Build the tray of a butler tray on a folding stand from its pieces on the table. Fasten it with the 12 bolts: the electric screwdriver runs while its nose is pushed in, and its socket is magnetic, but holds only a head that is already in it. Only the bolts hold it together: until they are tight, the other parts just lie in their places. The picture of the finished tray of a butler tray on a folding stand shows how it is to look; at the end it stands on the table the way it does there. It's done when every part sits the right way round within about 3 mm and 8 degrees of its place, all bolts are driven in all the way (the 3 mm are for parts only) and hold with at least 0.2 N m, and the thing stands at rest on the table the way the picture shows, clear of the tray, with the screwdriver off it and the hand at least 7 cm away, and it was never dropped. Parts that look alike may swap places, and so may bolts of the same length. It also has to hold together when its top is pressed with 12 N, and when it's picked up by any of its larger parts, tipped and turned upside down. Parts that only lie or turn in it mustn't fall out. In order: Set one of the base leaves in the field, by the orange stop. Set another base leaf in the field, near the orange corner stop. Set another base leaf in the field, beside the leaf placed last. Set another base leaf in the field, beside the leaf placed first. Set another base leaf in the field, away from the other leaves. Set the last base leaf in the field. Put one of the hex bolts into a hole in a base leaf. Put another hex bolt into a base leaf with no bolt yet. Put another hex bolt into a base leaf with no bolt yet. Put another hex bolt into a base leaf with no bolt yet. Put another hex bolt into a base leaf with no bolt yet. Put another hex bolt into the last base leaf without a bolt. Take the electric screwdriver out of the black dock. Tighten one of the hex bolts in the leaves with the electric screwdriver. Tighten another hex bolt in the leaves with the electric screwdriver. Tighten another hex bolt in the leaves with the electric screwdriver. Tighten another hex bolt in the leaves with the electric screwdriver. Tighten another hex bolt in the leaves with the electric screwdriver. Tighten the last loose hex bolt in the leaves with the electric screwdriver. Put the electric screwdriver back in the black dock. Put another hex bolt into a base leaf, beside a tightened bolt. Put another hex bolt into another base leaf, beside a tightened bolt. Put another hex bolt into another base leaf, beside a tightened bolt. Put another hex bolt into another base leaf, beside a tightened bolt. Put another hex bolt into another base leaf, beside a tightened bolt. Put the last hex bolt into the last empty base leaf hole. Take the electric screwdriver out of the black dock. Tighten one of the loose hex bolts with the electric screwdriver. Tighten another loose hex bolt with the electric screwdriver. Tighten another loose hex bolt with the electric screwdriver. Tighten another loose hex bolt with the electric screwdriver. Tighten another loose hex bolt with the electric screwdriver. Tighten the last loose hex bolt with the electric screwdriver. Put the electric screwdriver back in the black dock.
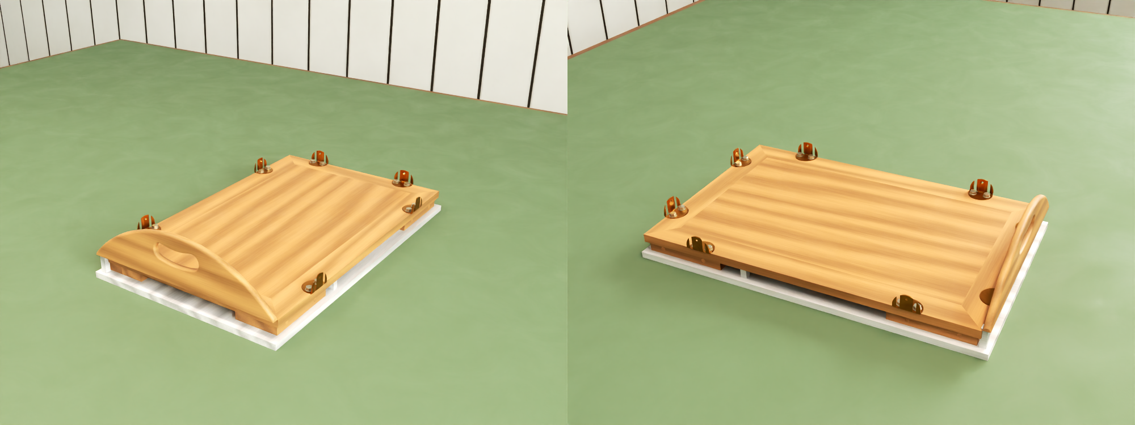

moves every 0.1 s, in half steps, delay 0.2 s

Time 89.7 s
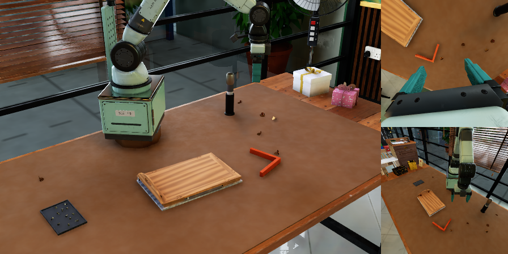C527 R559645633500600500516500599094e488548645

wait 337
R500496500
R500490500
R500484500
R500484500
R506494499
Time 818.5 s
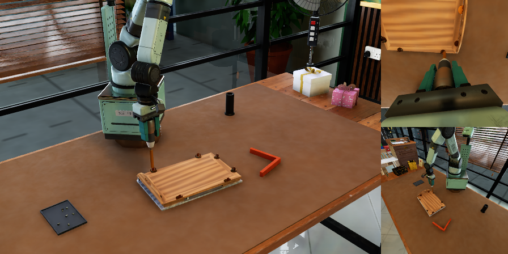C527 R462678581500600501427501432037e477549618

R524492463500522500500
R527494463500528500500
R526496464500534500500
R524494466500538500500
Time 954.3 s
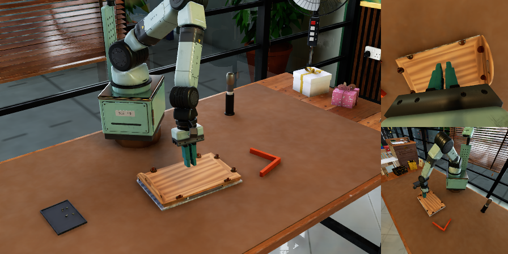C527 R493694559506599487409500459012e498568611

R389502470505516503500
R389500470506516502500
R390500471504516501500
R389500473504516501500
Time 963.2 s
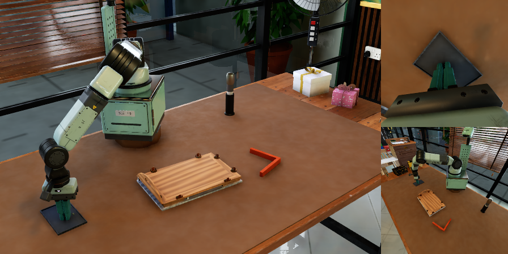C527 R397719525500600500400500498006e445607563

R511470508500498500500
R527462514
R547448521500492500500
R561438529500486500500
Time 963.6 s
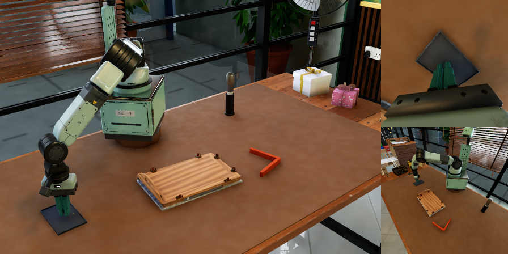C527 R397715526500600500400500498006e446603564

R573436535500482500500
R581438541503476500500
R588452546503472500500
R596464549500466500500
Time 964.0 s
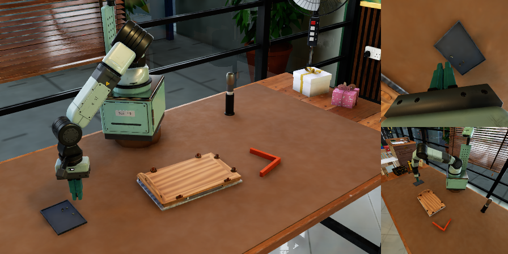C527 R412701532500600499401500487006e459586572

R597480550500462500500
R596490549502462501500
R592496543503462500500
R589498541501460498500
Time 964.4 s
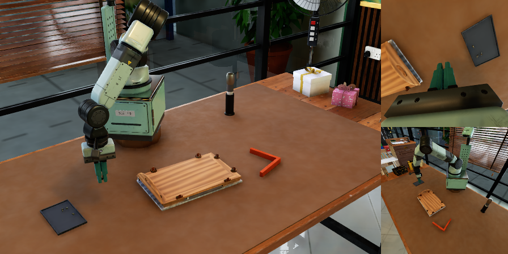C527 R429695541500600499406500466006e468576581

R584500538500460500500
R585500539500462500500
R588500538500462500500
R587502537501462498500
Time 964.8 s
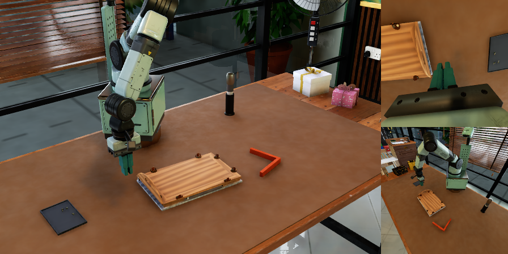C527 R447694550500600500419500441006e476570589

R587502537501462498500
R590502539500462500500
R593500545500460500500
R594500547500460500500
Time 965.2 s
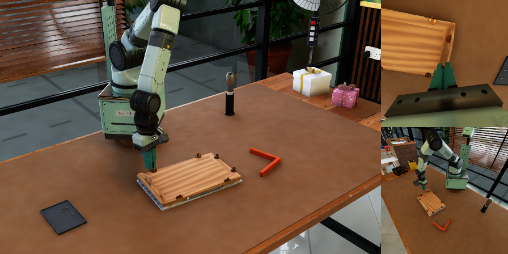C527 R465694558500600500438500421006e483567597

R593504549500464500500
R594510550500466500500
R592522551501472498500
R584536550501476498500
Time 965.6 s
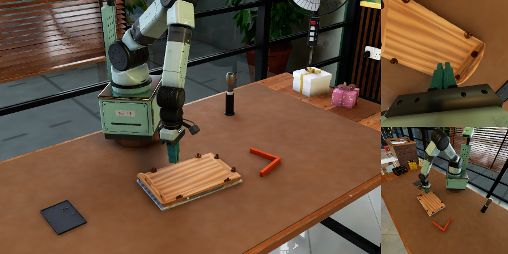C527 R485695568500600500463500407006e491565607

R572550544500482500500
R557554533500488500500
R538550522500494500500
R525540513
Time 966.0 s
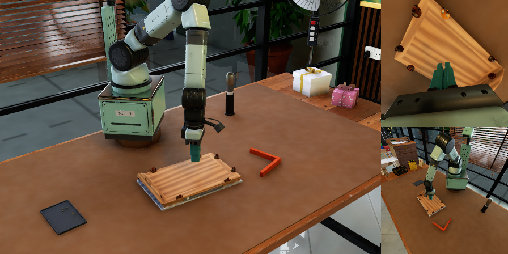C527 R504703579500600500482500402006e502572613

R514530508500498500500
R508522503
R503516500
R500512500
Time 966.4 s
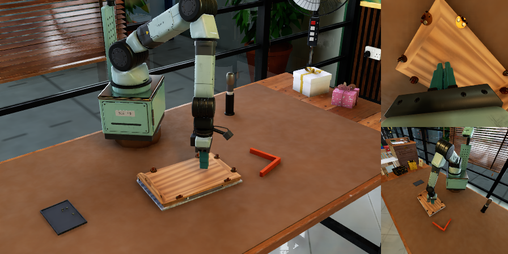C527 R508711582500600500484500401006e505576612

R500508500
hold
R500502500
R500502500
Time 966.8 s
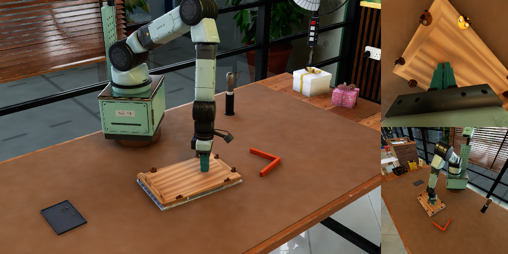C527 R509713582500600500484500401006e506578610

R500502500
hold
hold
hold
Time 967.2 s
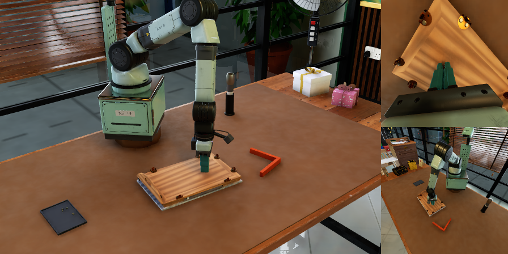C527 R509714581500600500484500401006e506579610

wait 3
R500502500
hold
R500504500
hold
R500504500
hold
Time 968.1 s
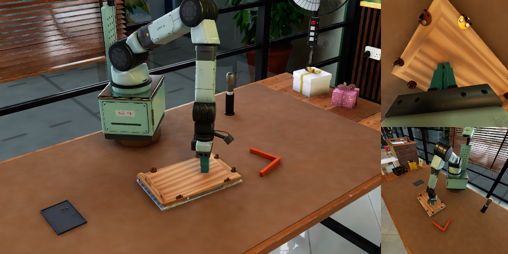C527 R509714581500600500484500401006e506579609

hold
hold
hold
hold
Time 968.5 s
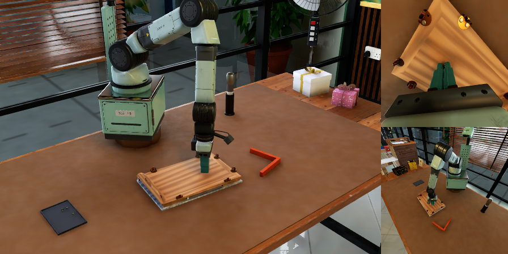C527 R509714581500600500484500401006e506579609

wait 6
R500502500
R501500498500500500505
hold
hold
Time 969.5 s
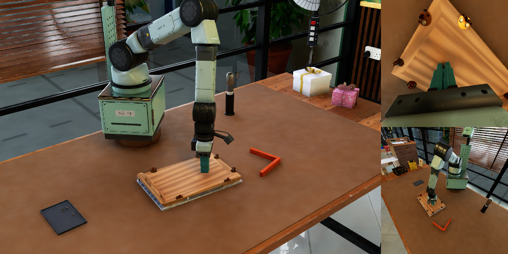C527 R509714581500600500484500401006e506579609

hold
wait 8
R499496502
R499492502
R500488500
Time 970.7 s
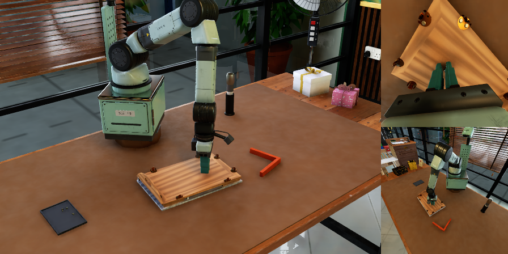C527 R509714581500600500484500401011e506579609

R500484500
R499482502501500506500
R499482502502500514500
R497484500504500522500
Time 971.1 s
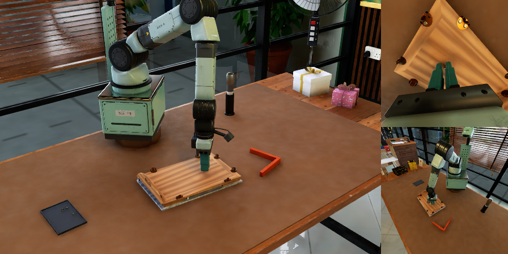C527 R509711582499600500484500401011e507577613

R494484501505500531500
R493484500506500533500
R493486500506500536500
R493486500506500536500
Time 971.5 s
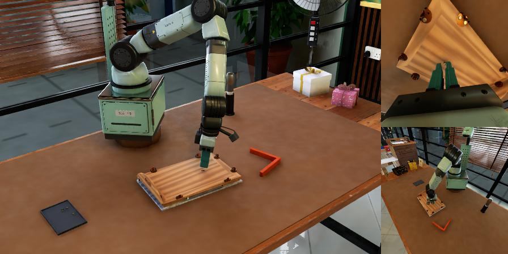C527 R508708582482598503484500401011e515582624

R493488503506500536500
R493488503505500538500
R494488501505500538500e530570531
R493488500505500538500e527578531
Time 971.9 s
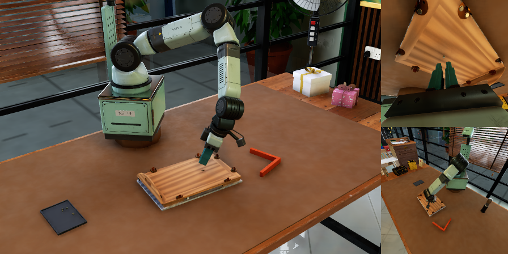C527 R506705582455589508484500401011e524596635

R492488501506500536500e523580526
R493488503506500536500e518580520
R493488503504500535500e514578515
R492488501507500532500e509574511
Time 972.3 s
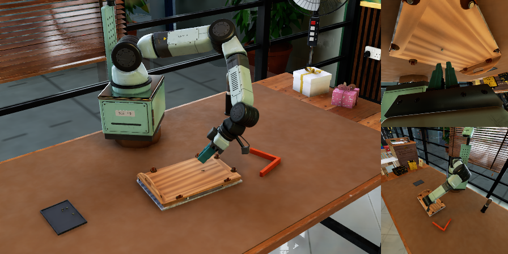C527 R505702582433573511484499401011e529612641

R492488501505500528500e506566509
R493494500504500522500e503552507
R493500500504500515500
R494504501503500507500e500526500
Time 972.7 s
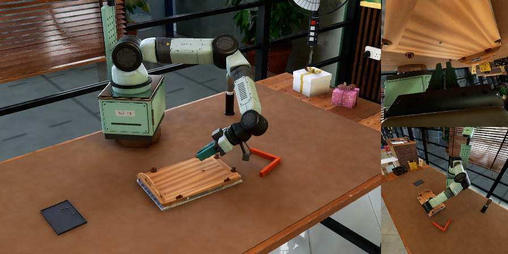C527 R504700583420559512484499401011e531623643

R497508500
hold
R500504500
hold
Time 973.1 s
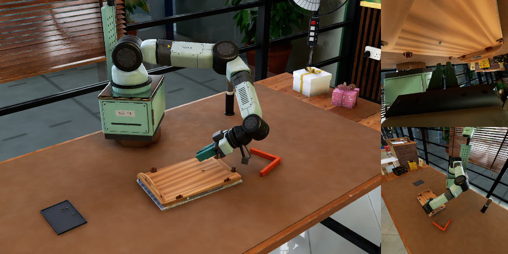C527 R503701582417555513484500401011e531629643

R500500500
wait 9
R500502500
R501506498
R504510498
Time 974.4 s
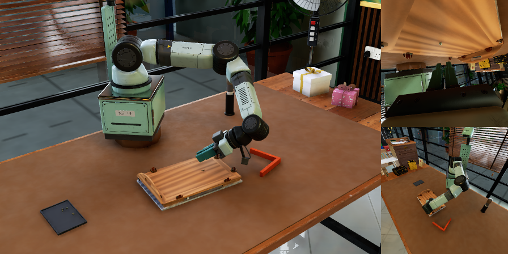C527 R503701582418555513484500401011e531629643

R504512498
R503512500
R503512500
R506512499
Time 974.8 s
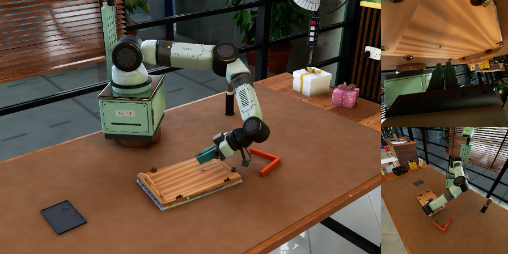C527 R503703582418555513484500401011e530631642

R504512498
R504512498
R503512500
R503510500
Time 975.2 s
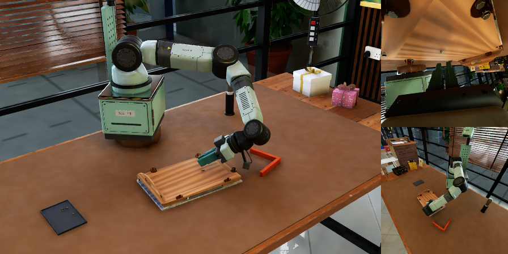C527 R504706582418555513484500401011e530633641

R504510498
R504510498
R503512500
R501512498
